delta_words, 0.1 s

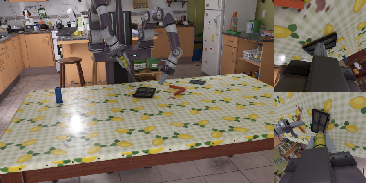R -85 382 1639, 46 89 8, -87 46 -16, 35. L 144 519 1659, -47 88 -8, -58 -38 -72, 2. Base. Camera 602, -1 33 94, 100 3 0

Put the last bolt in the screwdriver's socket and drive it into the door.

R left 16 up 3 tipaway 1 tipright 3 close 8 L left 42 up 2 near 5 tipaway 7 ccw 13 tipleft 5 close 2 B500500500
